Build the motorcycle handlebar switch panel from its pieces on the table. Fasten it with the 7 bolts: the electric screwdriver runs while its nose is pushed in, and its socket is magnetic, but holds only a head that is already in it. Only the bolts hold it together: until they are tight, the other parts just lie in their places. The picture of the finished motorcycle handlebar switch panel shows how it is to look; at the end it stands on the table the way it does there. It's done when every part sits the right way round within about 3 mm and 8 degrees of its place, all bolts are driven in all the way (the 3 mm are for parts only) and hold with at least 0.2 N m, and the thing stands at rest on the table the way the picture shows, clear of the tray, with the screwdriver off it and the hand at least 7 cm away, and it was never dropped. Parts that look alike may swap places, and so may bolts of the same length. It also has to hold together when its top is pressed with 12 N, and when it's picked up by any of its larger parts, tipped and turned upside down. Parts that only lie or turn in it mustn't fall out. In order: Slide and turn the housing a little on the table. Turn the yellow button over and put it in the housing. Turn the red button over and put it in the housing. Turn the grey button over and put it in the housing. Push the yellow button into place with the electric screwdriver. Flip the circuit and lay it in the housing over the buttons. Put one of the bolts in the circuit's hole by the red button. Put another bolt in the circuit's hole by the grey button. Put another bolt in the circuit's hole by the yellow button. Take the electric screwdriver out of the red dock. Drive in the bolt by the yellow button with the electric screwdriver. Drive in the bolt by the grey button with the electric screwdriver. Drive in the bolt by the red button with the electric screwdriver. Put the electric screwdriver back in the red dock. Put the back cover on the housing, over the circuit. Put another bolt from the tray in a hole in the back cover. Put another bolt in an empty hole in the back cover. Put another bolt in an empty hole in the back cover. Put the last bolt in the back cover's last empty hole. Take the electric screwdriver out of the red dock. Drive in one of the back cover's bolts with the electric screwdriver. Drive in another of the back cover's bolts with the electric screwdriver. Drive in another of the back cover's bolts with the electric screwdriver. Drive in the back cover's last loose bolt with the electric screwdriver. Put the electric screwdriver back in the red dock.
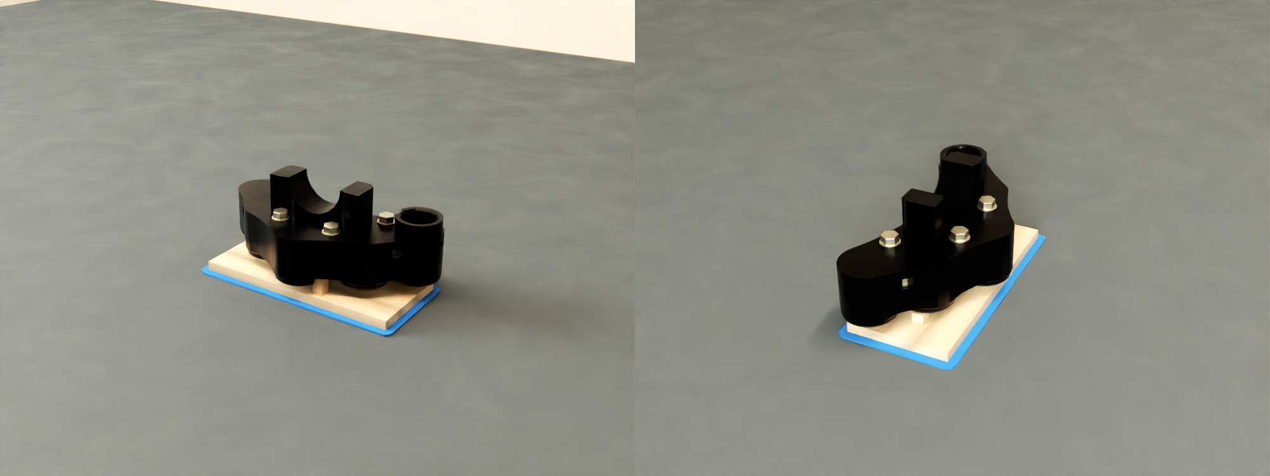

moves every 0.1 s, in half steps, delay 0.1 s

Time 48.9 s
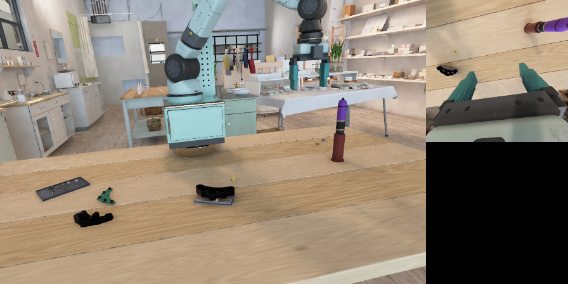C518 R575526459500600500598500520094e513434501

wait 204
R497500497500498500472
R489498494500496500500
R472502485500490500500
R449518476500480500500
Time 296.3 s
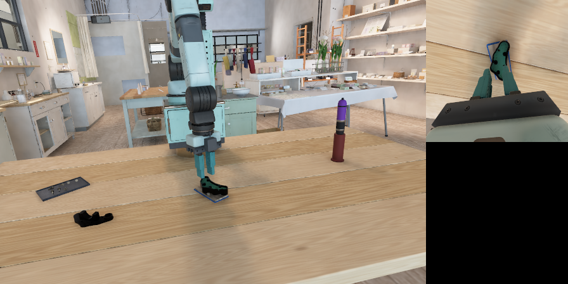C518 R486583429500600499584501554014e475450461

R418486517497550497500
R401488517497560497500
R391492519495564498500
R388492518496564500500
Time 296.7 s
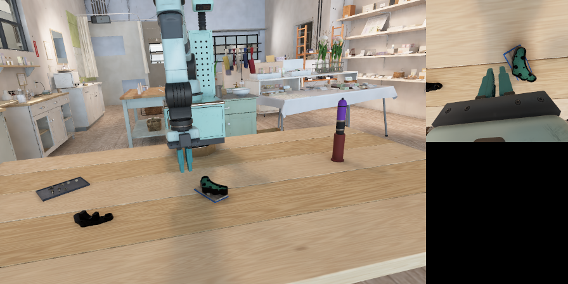C518 R464581433500600495599500511014e464446464

R389494520496562500500
R391496519494562500500
R388500523494564502500
R390500522496562502500
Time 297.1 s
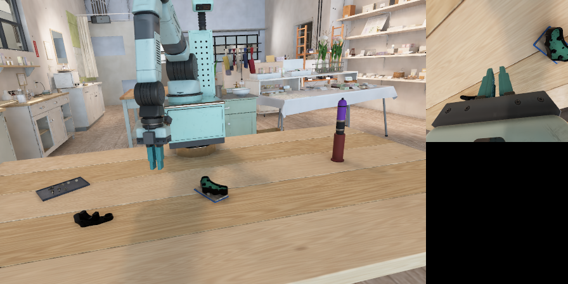C518 R444580437497600492596500472014e451444467

R390500522496564502500
R391498519495564504500
R389502520495564504500
R389508520495562504500
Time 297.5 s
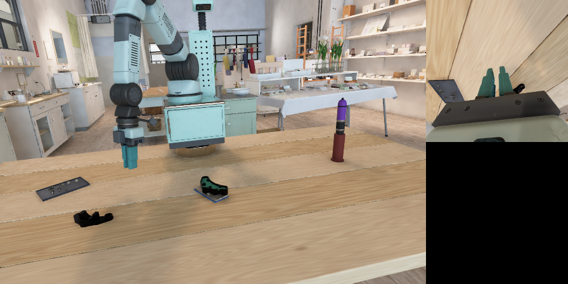C518 R421580442492599491573500432014e440444469

R387514521497562503500
R387514521498564505500
R391514524498564505500
R394516527498562505500
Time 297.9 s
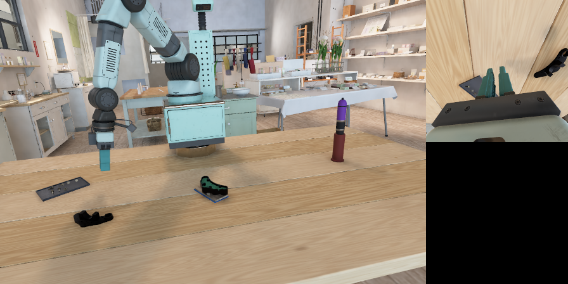C518 R397583447485599495535500406014e431449469

R392518527498562505500
R391518525500562506500
R394518522500560506500
R403516521500556506500
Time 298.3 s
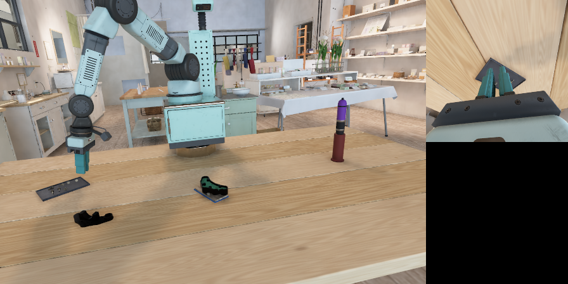C518 R373587453481598503487500401014e425458466

R413516521500550504500
R424514516502544504500
R441516514502536504500
R458518509502526504500
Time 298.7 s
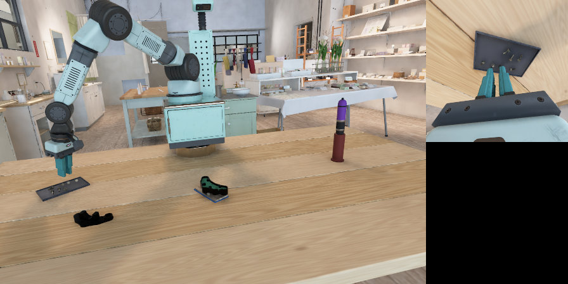C518 R359590456480598509460500408014e421469462

R473520507501516502500
R486518504501508502500
R494512502
hold
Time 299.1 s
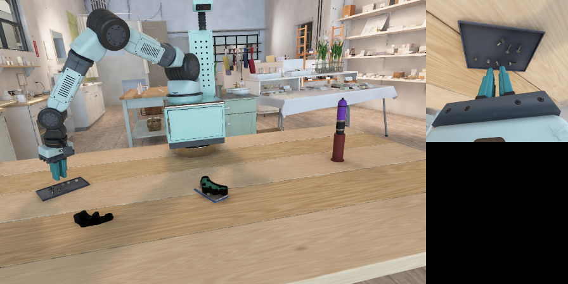C518 R355593458480597511453500412014e419474461

hold
R500500500
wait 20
R500500500500500500503
R500502500502502504500
R498504501504502509500
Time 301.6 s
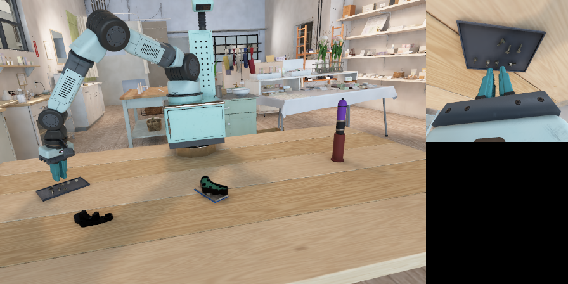C518 R355593457479597512452500412017e420474460

R497506499509502516495
R496508500511502521500
R496508500511504521500
R496510502510504518500
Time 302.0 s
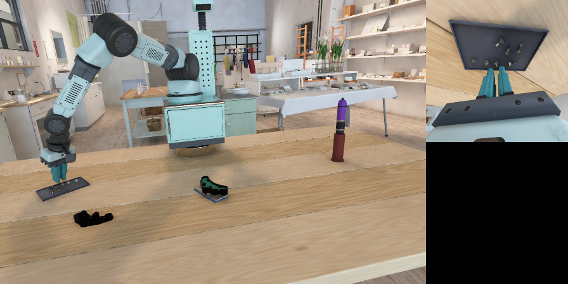C518 R355595458467592519451500413012e429480453

R496510500507502512500
R498514501
R498512501
R500510500
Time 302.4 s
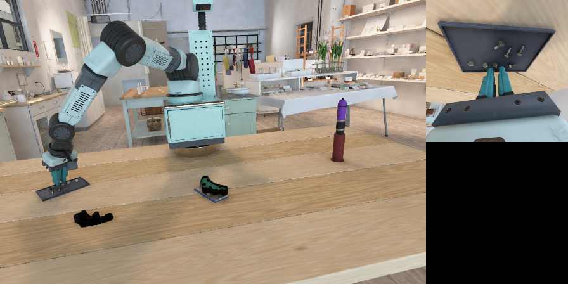C518 R354597458462590522450500413012e432485450

hold
hold
R500500500
hold
hold
hold
hold
hold
R500502500
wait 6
R502500499
hold
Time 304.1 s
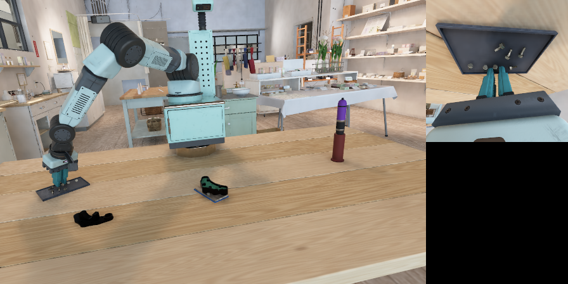C518 R354598458462590522450500413012e432486450

R500498500
hold
hold
hold
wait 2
